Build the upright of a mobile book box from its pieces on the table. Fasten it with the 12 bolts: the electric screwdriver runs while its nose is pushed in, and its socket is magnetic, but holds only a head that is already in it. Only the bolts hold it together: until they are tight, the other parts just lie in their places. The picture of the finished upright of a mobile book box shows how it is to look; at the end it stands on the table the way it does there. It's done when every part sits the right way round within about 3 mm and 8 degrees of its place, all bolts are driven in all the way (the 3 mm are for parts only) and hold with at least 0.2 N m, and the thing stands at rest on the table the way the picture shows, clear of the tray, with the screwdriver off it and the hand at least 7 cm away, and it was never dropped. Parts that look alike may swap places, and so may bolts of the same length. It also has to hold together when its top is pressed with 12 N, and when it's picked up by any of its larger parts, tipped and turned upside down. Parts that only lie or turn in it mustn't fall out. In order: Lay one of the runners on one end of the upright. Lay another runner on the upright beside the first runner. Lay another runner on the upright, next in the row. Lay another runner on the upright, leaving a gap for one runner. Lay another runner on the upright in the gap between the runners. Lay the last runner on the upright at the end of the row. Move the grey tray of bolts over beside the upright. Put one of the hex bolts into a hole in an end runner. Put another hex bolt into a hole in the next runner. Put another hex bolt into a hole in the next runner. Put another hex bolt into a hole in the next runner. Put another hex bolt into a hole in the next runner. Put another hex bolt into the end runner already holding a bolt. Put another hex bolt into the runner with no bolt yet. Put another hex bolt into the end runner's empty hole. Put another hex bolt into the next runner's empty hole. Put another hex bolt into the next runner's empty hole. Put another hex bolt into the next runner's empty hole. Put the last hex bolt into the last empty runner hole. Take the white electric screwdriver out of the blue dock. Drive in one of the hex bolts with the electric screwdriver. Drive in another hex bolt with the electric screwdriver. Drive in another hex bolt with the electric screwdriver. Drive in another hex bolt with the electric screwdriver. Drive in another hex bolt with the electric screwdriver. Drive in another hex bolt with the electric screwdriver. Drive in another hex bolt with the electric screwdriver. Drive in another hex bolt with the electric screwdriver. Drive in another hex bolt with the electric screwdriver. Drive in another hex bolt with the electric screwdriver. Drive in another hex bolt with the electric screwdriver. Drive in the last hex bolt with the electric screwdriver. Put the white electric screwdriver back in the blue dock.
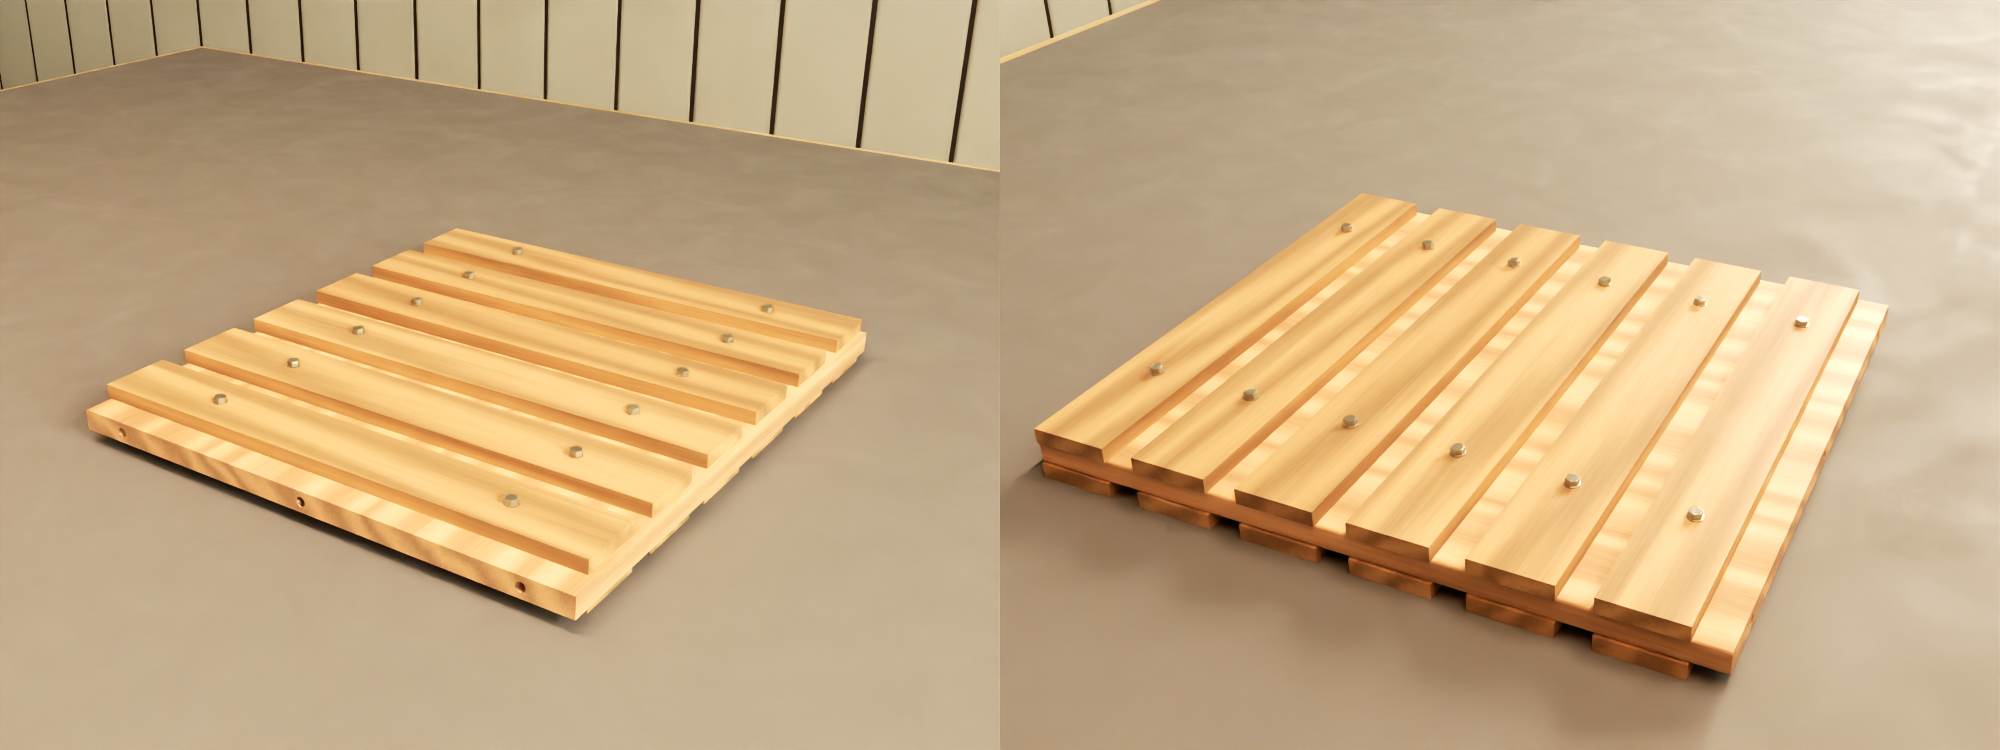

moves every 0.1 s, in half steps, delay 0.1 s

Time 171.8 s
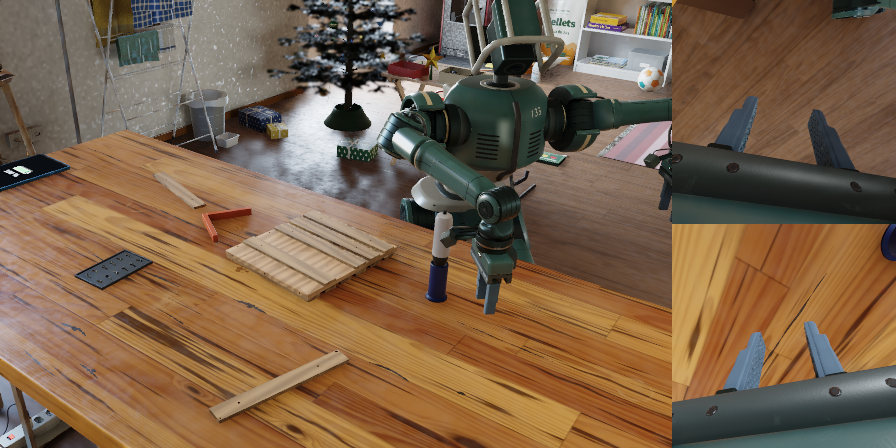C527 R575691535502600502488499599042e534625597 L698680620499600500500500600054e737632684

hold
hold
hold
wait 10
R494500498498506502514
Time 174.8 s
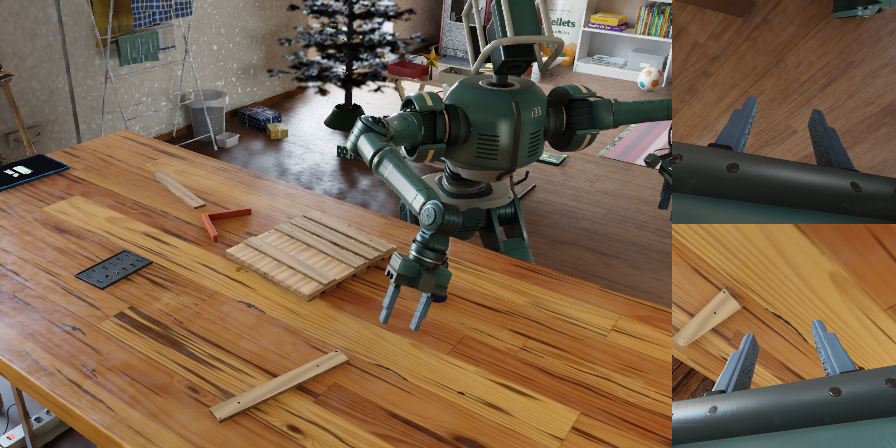C527 R529694519467590473591538515056e517630602 L698680620499600500500500600054e737632684

R435506479464552496500
R435504481462550494500e478520509
R435504483462550494500
R435502483460550494500
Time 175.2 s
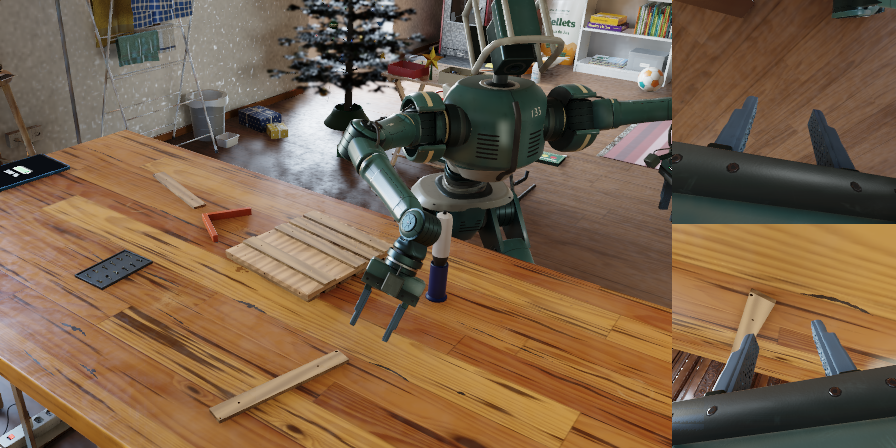C527 R514695515457583465589533469056e512633603 L698680620499600500500500600054e737632684

R437500479458548492500
R439506481458544492500
R443518482462540492500
R457526484470530493500
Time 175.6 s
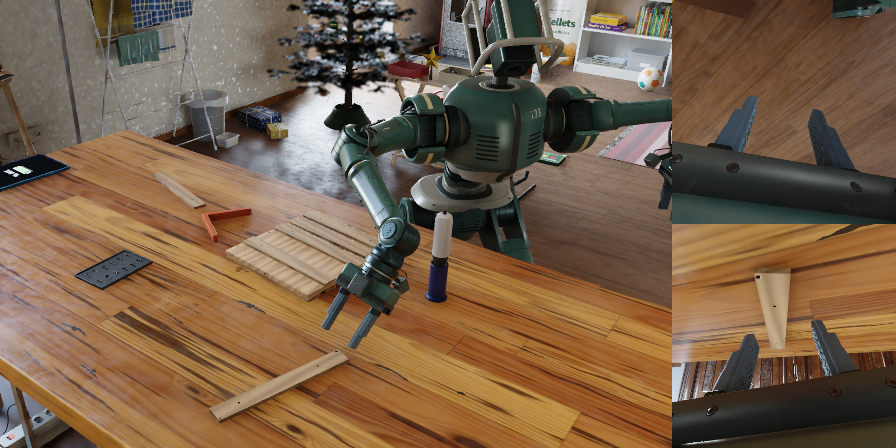C527 R498696510447573458570510429056e509638605 L698680620499600500500500600054e737632684

R478530491484516497500
R494526498494506500500
R500514500
hold
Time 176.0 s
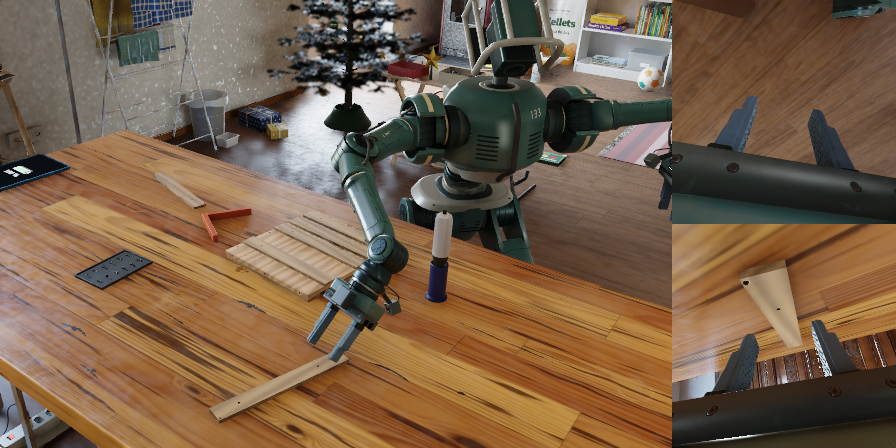C527 R494701509444570456561500421056e510640604 L698680620499600500500500600054e737632684

hold
hold
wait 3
R500504500
R498518502
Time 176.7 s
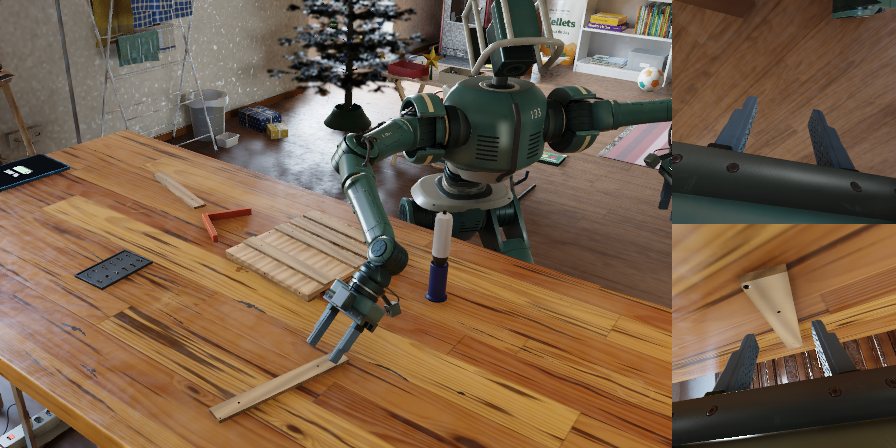C527 R494702509444570456561500421056e510641604 L698680620499600500500500600054e737632684

R498530502
R500530502
R502524502
R500514502
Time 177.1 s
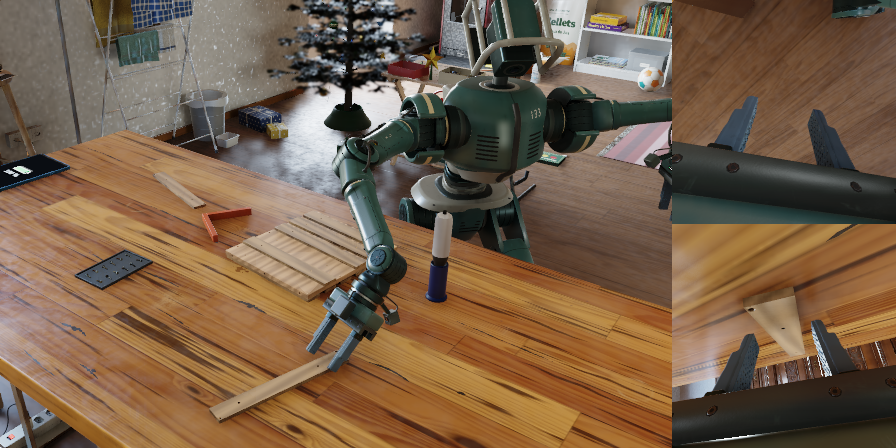C527 R494708509444570456561500421056e510643603 L698680620499600500500500600054e737632684

hold
R500500500
R500500500500500500460
R500500500500500500460
R500500500500500500460
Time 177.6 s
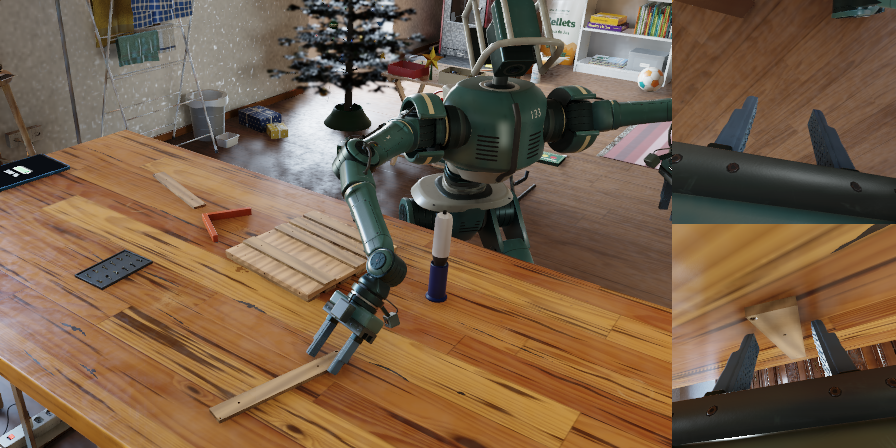C527 R494708509444570456561500421053e510644603 L698680620499600500500500600054e737632684

R500500500500500500460
R500500500500500500464
hold
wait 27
R500488500
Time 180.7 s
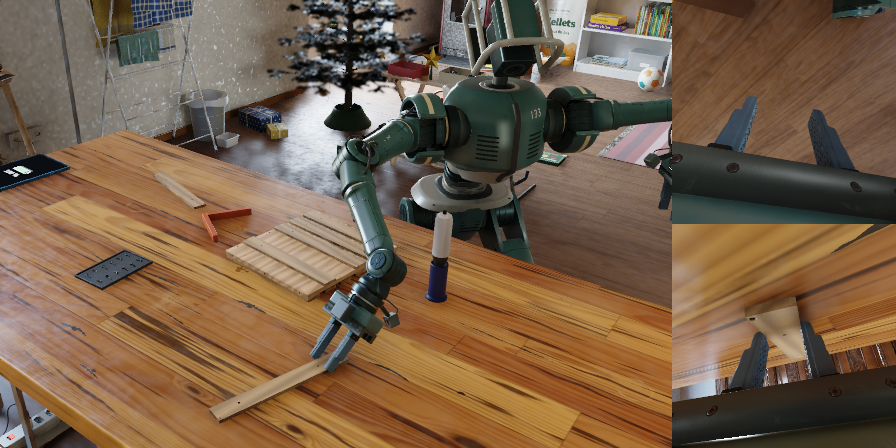C527 R494708509444570456561500421035e510644603 L698680620499600500500500600054e737632684

R500468500
R506444502500500498500
R516424507498500496500
R526414511498498494500
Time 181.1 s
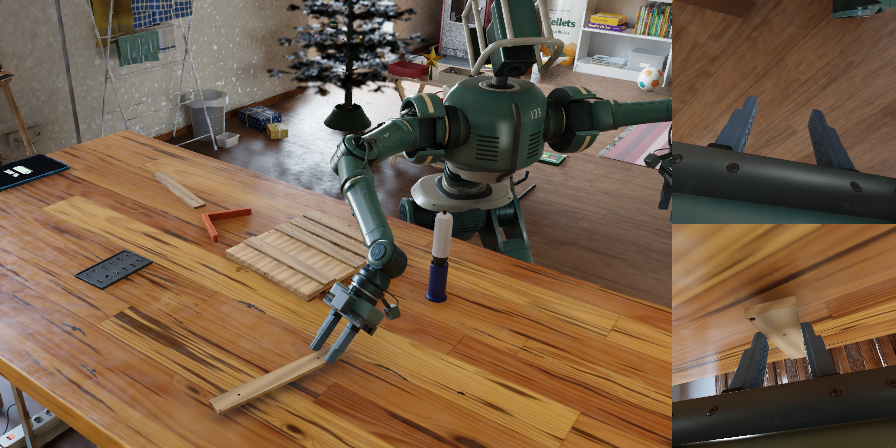C527 R494702509444570456561500421035e509641604 L698680620499600500500500600054e737632684

R533410519500498490500
R539408524501498488500e481454523
R543408526501498488500
R545408526501500486500
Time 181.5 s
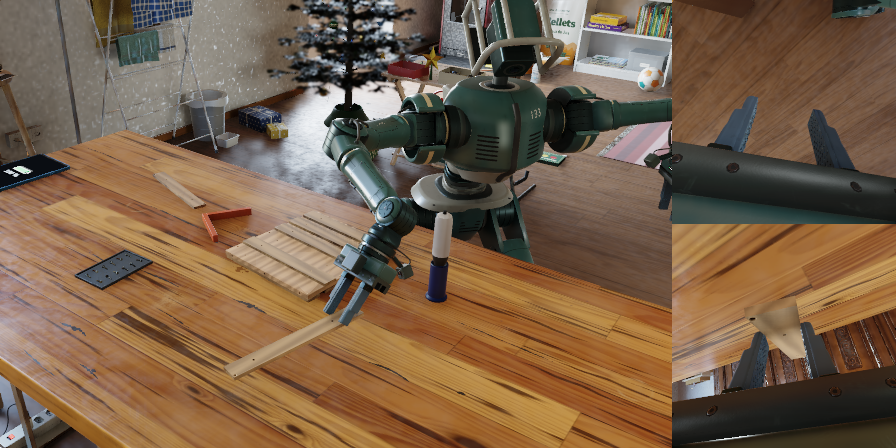C527 R501682513450574455563495422035e504632609 L698680620499600500500500600054e737632684

R547408524499500486500
R547408524499498486500
R547408526501498488500
R547410526501498486500
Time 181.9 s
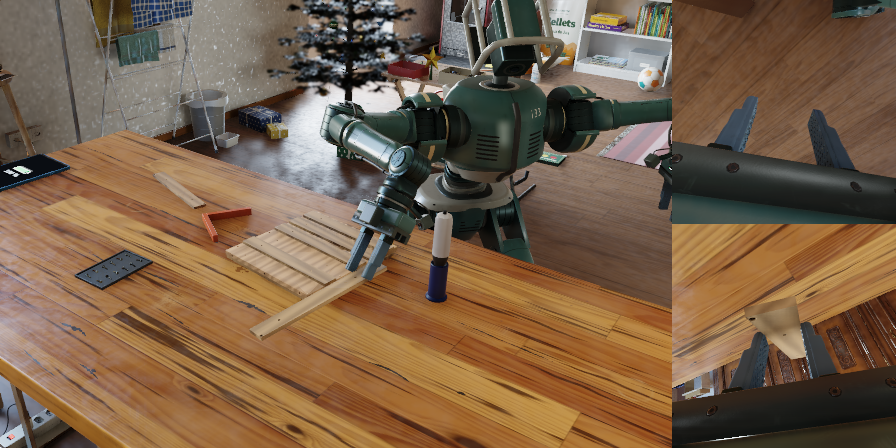C527 R511662519458578454562488423035e502624613 L698680620499600500500500600054e737632684

R549412526501498484500e510462506
R557420530501498482500
R570434537501498476500
R582452546501496470500
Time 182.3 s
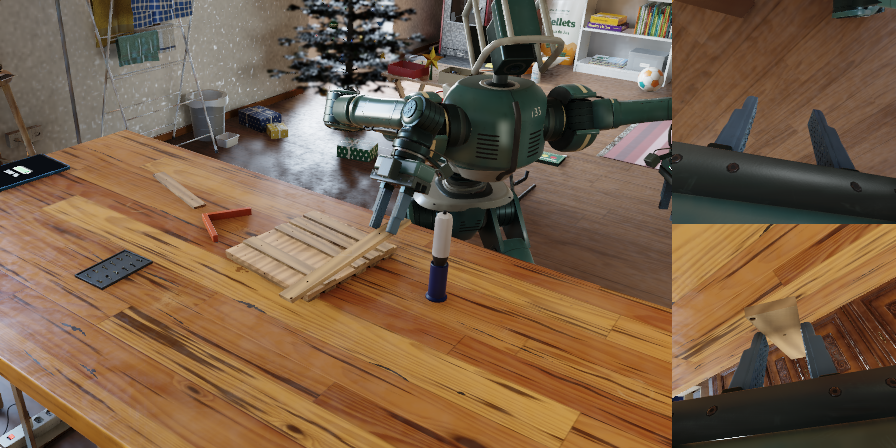C527 R524641526471584454561479424035e504616615 L698680620499600500500500600054e737632684

R588468552502496464500
R594482556504496460500
R597492560506496460500e487500511
R601500560506496458500 L492494496498500506505
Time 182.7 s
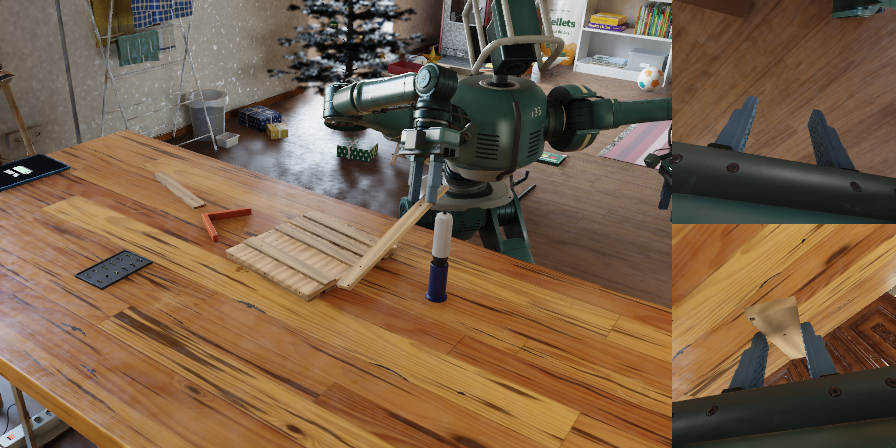C527 R541635536492589454557466425035e503615617 L698680620499600500500500600054e737632684

R602502556506498458500 L477484487493502514500
R602504554508496458500 L457470474487502525500
R602504554510496458500 L438458459482504537497
R602502556512496458500e494510500 L426448451478506545500
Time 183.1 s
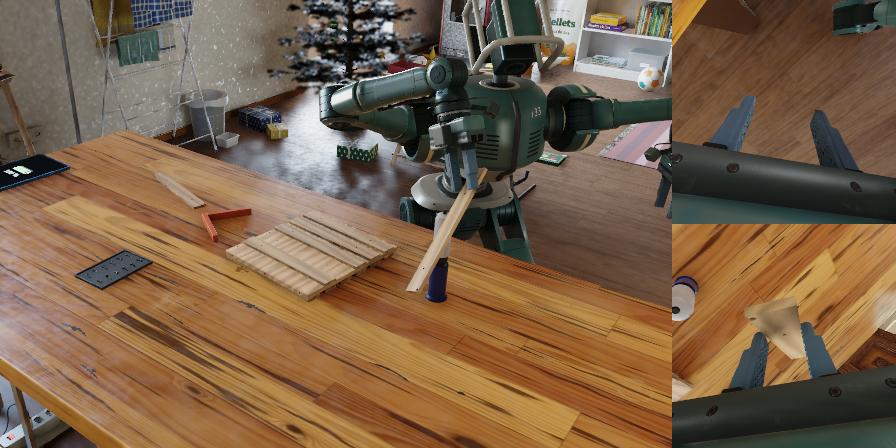C527 R564635549521589459547454425035e500617618 L693676617489599495501505600059e737632684

R602498558512496458500 L418444446476504549500
R601496560512496460500 L418444448474504551500
R600494558512496462500 L420442449474504551500
R598494558511494466500 L422438449472504549500
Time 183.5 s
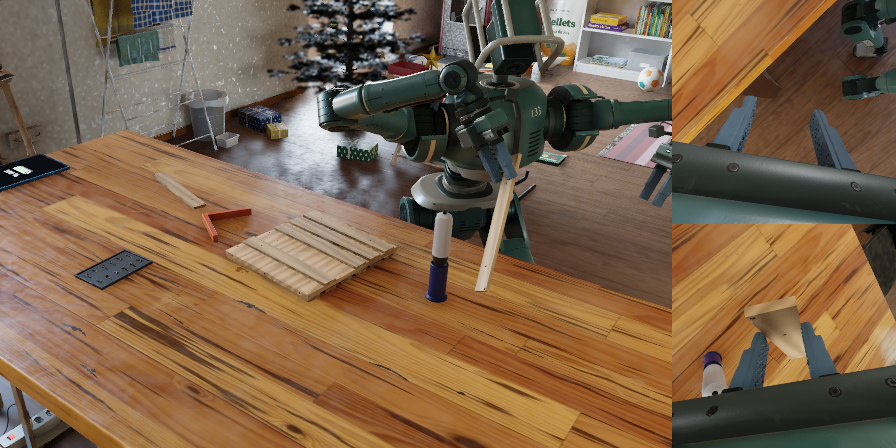C527 R586635562547582467534448421035e500619617 L676664605455587479499523597056e736632682

R596494558511494468500e512498491 L422436451472504549500
R596494558511496470500 L420436453472504551500e497510480
R596496558509496472500 L420434451472502551500
R592498554509496476500 L424442453476502543500
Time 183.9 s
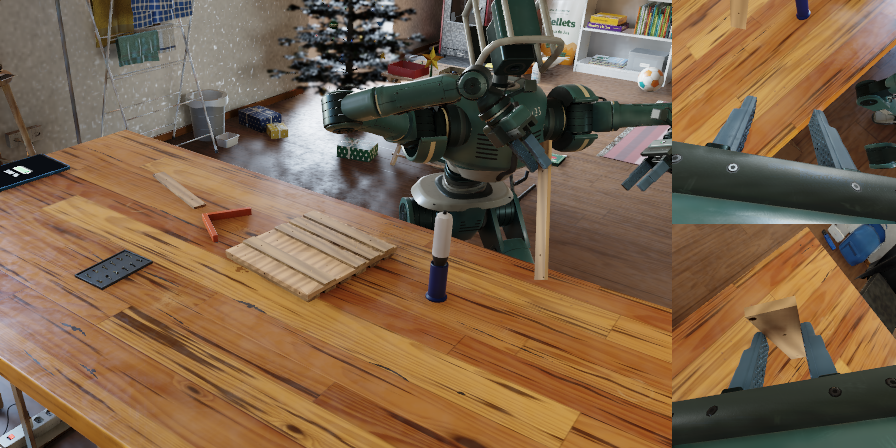C527 R607633575566571476525448418035e503618615 L659650595427559466490540591056e736634677

R584500546509496480500 L432458463481502533500
R569500533505498486500 L443474474487500521500
R549500518 L459488484494500510500
R528500505500500498500 L474496491498500504500
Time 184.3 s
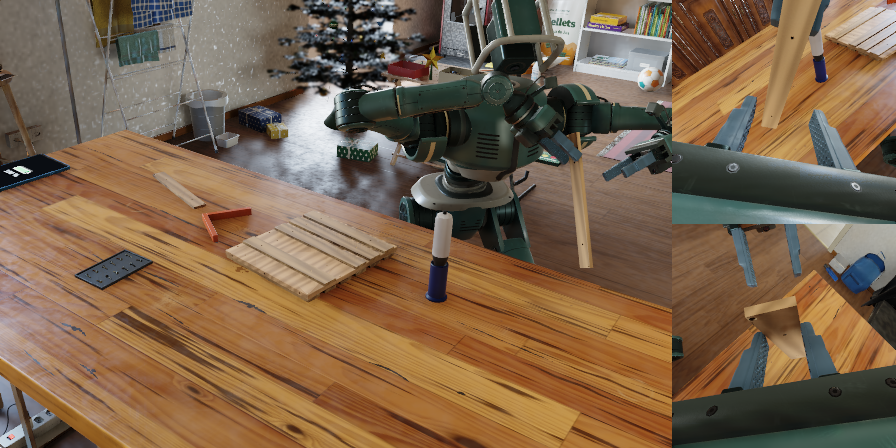C527 R625633585576562481520450416035e510616610 L645641586415534460480549585056e733637669

R512500501
L498500500
hold
hold
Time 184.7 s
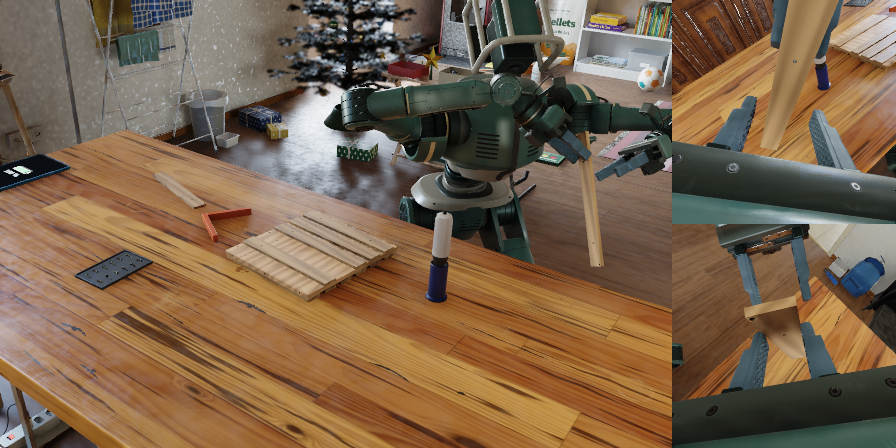C527 R628633586577561481520450416035e513615609 L642640585415533460479550584056e732637667

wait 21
R500494500
R500480500
R488466499496498500500
R458466496488498497500
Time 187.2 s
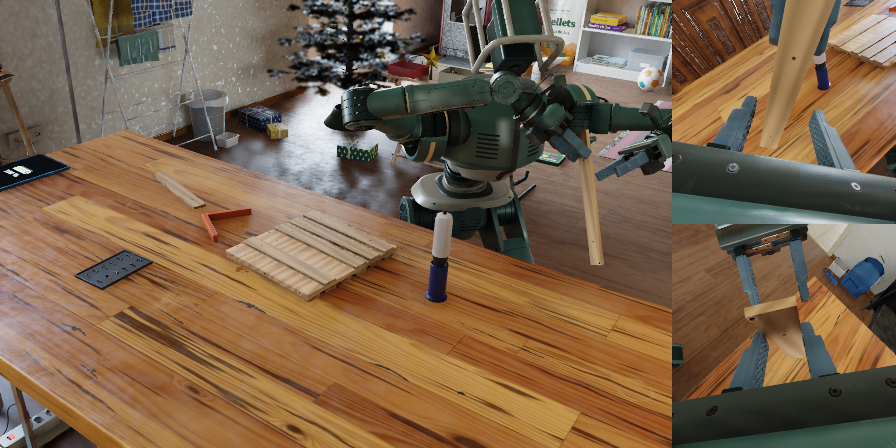C527 R628631586577561481520450416035e513614609 L642640585415533460479550584056e732637667

R428474493482500495500
R414486492478500497500 L498500500
R412494492478498499500
R412498492478498499500
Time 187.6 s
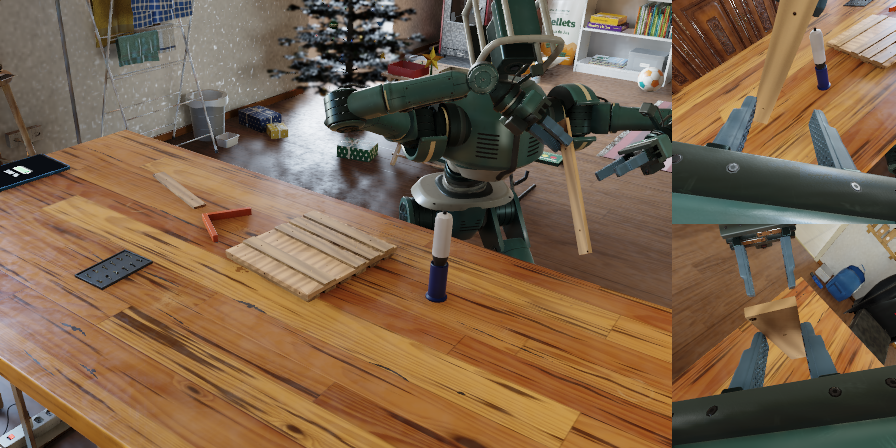C527 R615625585578557475519439423035e502618615 L641640585415533460479550584056e732637667

R412498492476500499500
R414494492476500499500
R414496492476500499500
R412498494476500499500
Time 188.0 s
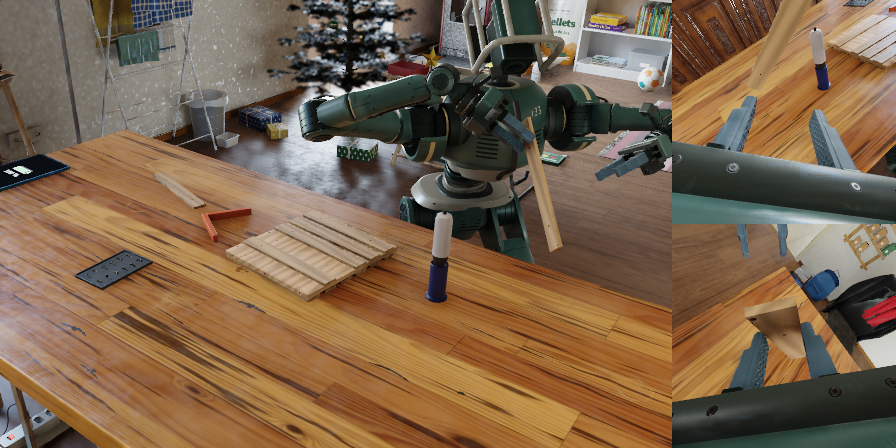C527 R596624583579551465519427435035e488628627 L641640585415533460479550584056e732637667

R410498494478500501500
R410496492478500501500
R412496490476502501500
R420494491478502501500
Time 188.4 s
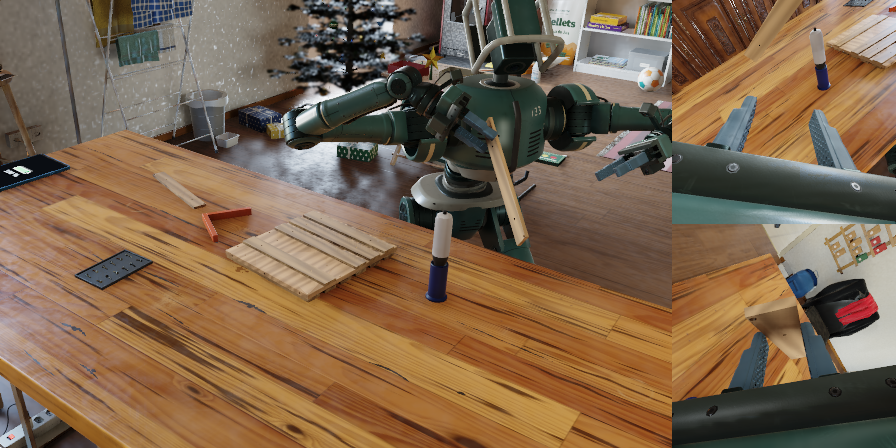C527 R576624582579544457519416449035e478639641 L642640585415533460479550584056e732637667

R432494493482502501500
R450496496488502501500
R468498499492502500500e495518518
R486500497496500500500
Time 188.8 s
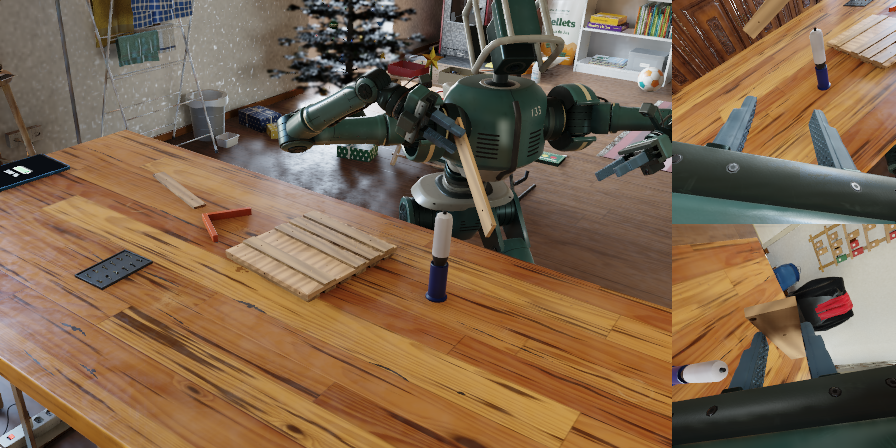C527 R561622580578538450518410460035e475645652 L641640585415533460479550584056e732637667

hold
hold
hold
hold
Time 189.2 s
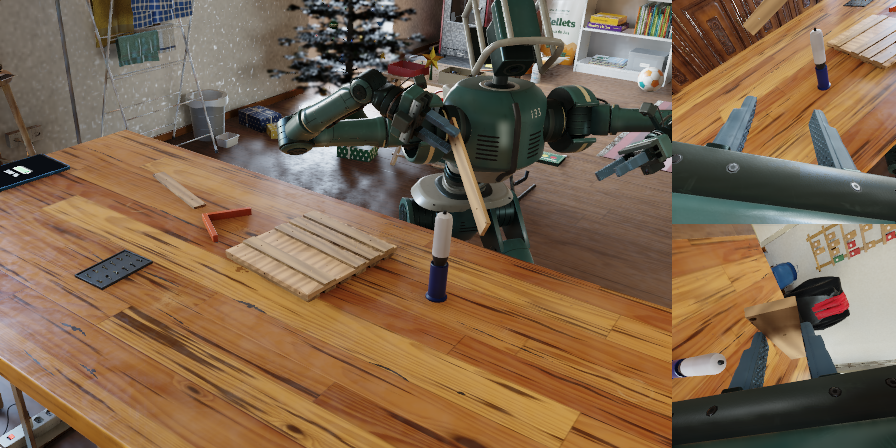C527 R560622580578537449518409462035e474646653 L641640585415533460479550584056e732637667

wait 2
B499499497
B497495486
B493489469
B489483453
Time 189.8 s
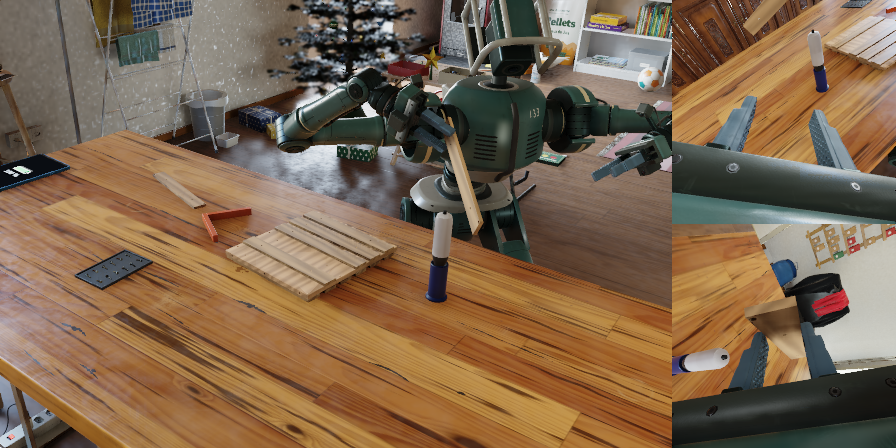C527 R552622582575537446517409461035e470646660 L634640584413532463483549585056e728637662

B487479442
B485477437
B485477438
B487480445
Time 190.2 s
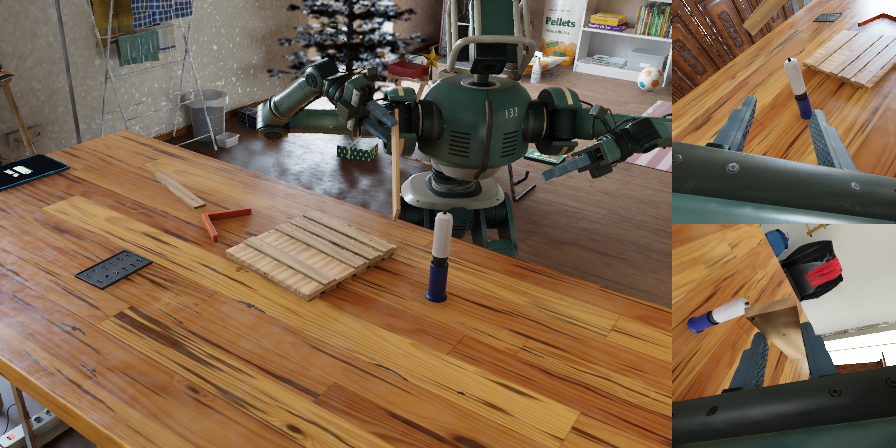C527 R525623596566537435510409459035e459646681 L606640584408533478497549587056e715637648

B491485458
B495492475
B498496489
B500494486
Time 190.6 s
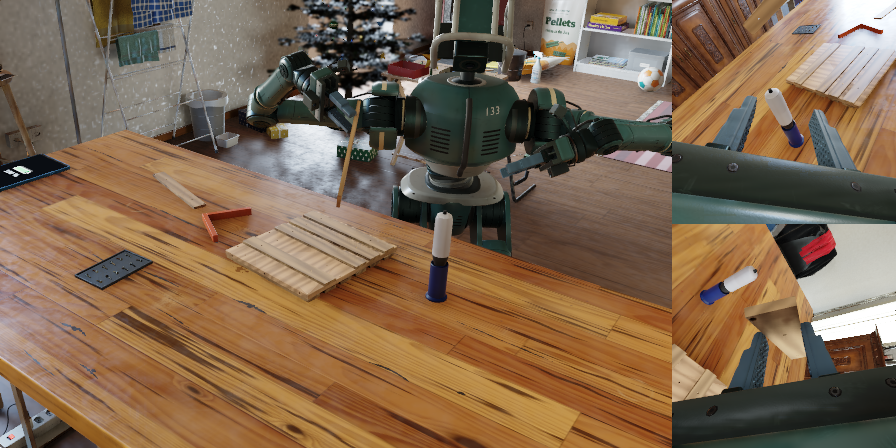C527 R508622607558537428506409458035e450646703 L587640587406533488506550587056e700637636

B500486471
B500478453
B499472442
B499470437
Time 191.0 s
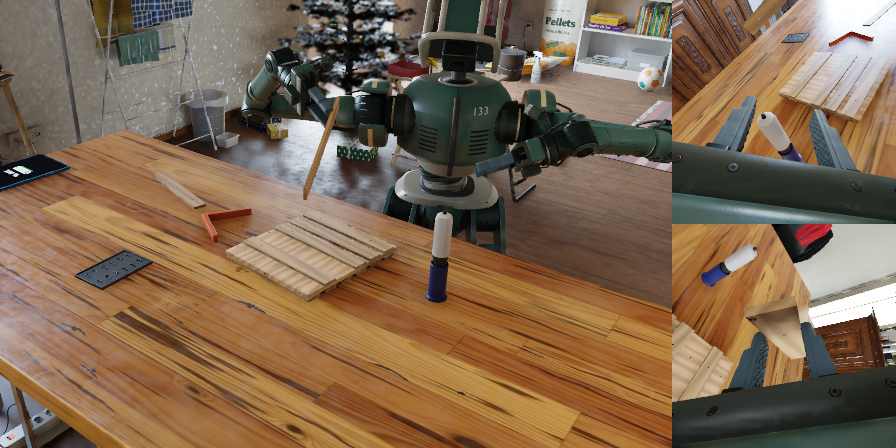C527 R492622616550537422501409458035e445646714 L569640588405533498515550586056e688637628

B499471439
B499475447
B499481460
B500489476
